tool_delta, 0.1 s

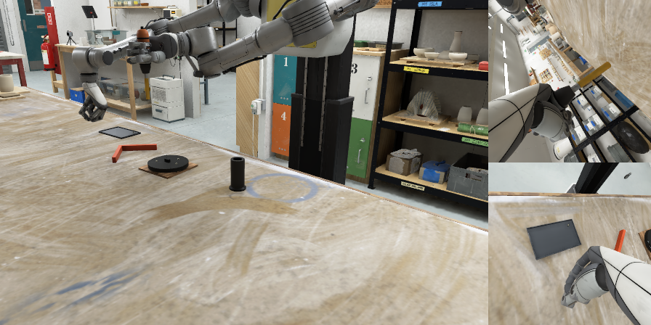R -596 378 1469, -59 81 -2, 81 59 -5, 0, tips 19 45 122, 20 57 123, 7 48 68, -11 47 60. L -287 108 1043, -35 6 -93, 93 -5 -35, 0, tips 22 -64 115, 22 -41 73, 6 -40 72, -10 -37 66. Base. Camera 457, 0 35 94, 100 -1 0

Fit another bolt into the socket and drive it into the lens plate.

R476475502515496512500t501507497i500495497m500500500r500499500 L500500500500501500500t502493495i500492487m500490491r499492494 B500500500
